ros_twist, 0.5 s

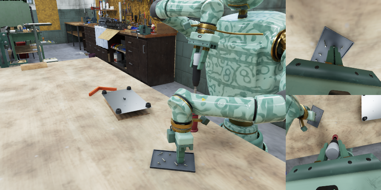R 394 45 1047, 26 0 -97, 0 -100 0, 31. L 571 190 775, -1 0 -100, 40 92 0, 2. Base. Camera 958 655 1251, -44 -82 -37, -88 48 -2

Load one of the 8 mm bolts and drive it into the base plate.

right_twist: {linear: {x: 0.000, y: 0.000, z: 0.000}, angular: {x: 0.00, y: 0.00, z: 0.00}}
right_gripper: {position: 0.000}
left_twist: {linear: {x: -0.021, y: -0.051, z: 0.054}, angular: {x: -0.40, y: 0.08, z: 0.58}}
left_gripper: {position: 0.003}
cmd_vel: {linear: {x: 0.000, y: 0.000}, angular: {z: 0.000}}
